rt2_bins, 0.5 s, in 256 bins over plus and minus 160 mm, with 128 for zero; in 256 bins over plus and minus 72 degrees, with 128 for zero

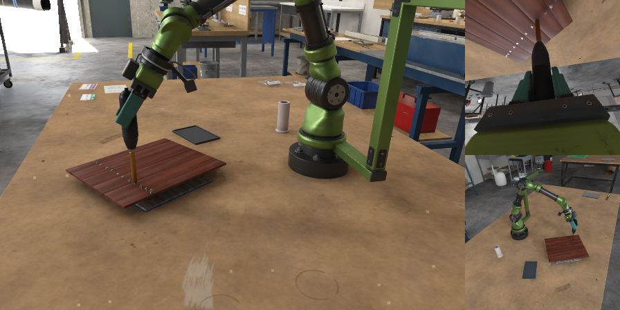R 512 86 201, 54 -1 -84, 0 100 -2, 38. Camera 472 911 459, -22 -89 -40, -97 23 2

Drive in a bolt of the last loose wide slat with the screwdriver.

0 128 128 127 128 128 128 254
